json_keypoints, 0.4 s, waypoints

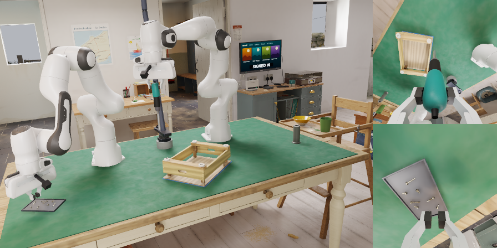R 438 -718 69, 0 0 -100, 58 -81 0, 10. L 390 -150 444, 0 0 -100, -71 -71 -1, 35. Camera 1746 -580 650, -89 37 -27, 40 91 -6
{"right": {"points": [438.2, -717.7, 189.0, 429.3, -705.4, 69.0, 447.0, -730.0, 69.0]}, "left": {"points": [389.3, -150.2, 563.7, 370.5, -169.1, 443.5, 409.0, -130.5, 443.8]}}

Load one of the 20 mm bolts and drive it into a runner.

{"right": {"points": [431.6, -718.7, 183.2, 416.8, -713.6, 63.3, 445.4, -723.8, 63.2]}, "left": {"points": [389.3, -150.5, 564.7, 374.0, -165.9, 444.5, 405.5, -134.2, 444.8]}}
